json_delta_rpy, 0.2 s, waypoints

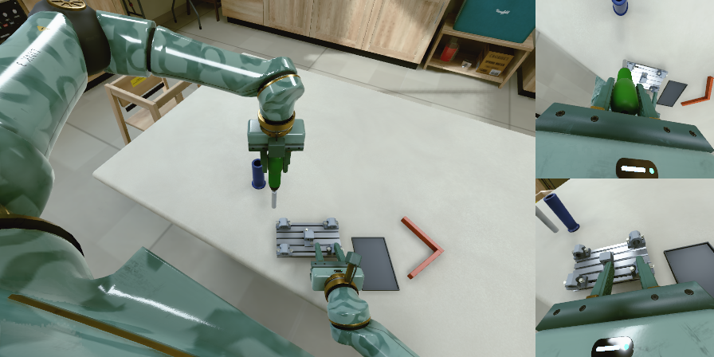R 418 43 61, 77 44 -47, 50 -86 1, 39. L 448 221 257, 0 0 -100, 51 -86 0, 36. Base. Camera 98 38 719, 53 31 -79, 50 -87 0

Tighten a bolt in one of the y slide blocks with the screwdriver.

{"right": {"position": {"x": -0.1, "y": -0.1, "z": -1.2}, "rotation": {"roll": 0.0, "pitch": 0.3, "yaw": 0.0}}, "left": {"position": {"x": 0.1, "y": -0.1, "z": 0.9}, "grip": 0.24}, "base": {"forward": -0.1, "left": 0.3, "turn_left": 0.0}}
